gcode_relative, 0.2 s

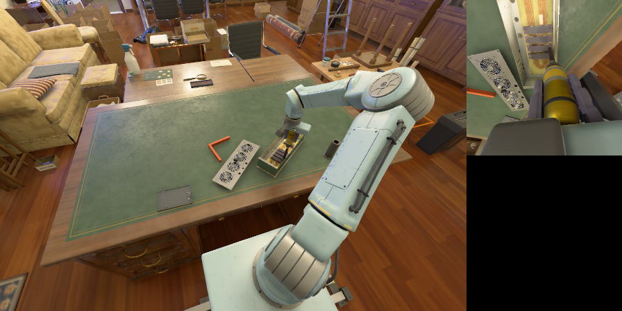R 523 -254 936, 0 0 -100, -73 -68 0, 32. Base. Camera 14 161 1526, 62 -20 -76, -30 -95 0

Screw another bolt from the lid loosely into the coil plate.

G91 G1 X-0.3 Y-1.1 Z-1.4 A0.0 B0.0 C0.0 S0.1
